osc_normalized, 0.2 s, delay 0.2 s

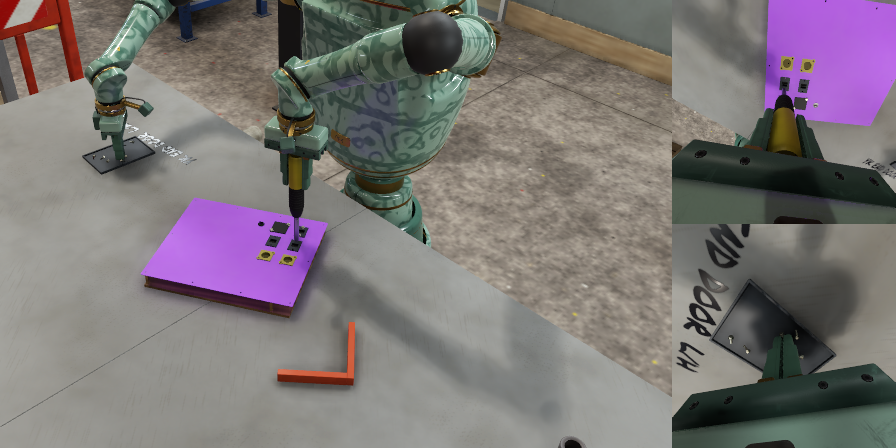R 465 -447 15, 0 0 -100, 62 79 0, 2. L 385 106 189, -1 1 -100, 40 -91 -1, 30. Base. Camera 1139 922 972, -57 -53 -63, -71 71 4

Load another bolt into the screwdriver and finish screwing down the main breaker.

[0.000, 0.000, 0.000, 0.000, 0.000, 0.000, 1.00, 0.000, 0.000, 0.000, 0.000, 0.000, 0.000, 0.64, 0.000, 0.000, 0.000]
